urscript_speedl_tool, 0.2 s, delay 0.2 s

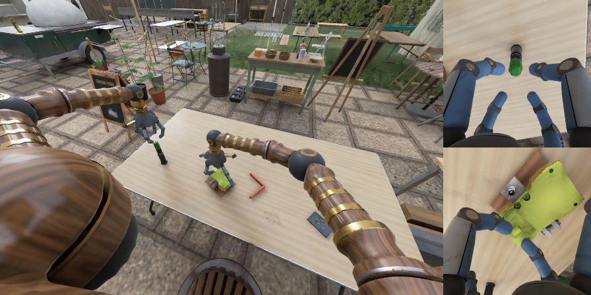R -38 784 554, -1 100 1, -72 0 -69, 28, tips 0 -24 163, 146 0 158, 0 23 162, -146 0 158. L -428 625 700, 0 100 0, -100 0 -9, 65, tips 0 42 179, 43 0 179, 0 -42 179, -43 0 179. Base. Head 23 46. Camera 1645, 0 72 69, 100 0 0

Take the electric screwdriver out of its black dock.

speedl(in_tool([-0.001, -0.003, -0.054, 0.00, 0.00, 0.00]), a=5) # right
rq_move(188) # right
set_thumb([0.000, -0.044, 0.020]) # right
set_index([0.000, 0.000, 0.000]) # right
set_middle([0.000, 0.055, 0.034]) # right
set_ring([0.000, 0.000, 0.000]) # right
speedl(in_tool([0.000, 0.000, 0.000, 0.00, 0.00, 0.00]), a=5) # left
rq_move(170) # left
set_thumb([0.000, 0.000, 0.000]) # left
set_index([0.000, 0.000, 0.000]) # left
set_middle([0.000, 0.000, 0.000]) # left
set_ring([0.000, 0.000, 0.000]) # left
set_base([0.000, 0.000, 0.00])
set_head([0.00, 0.00])
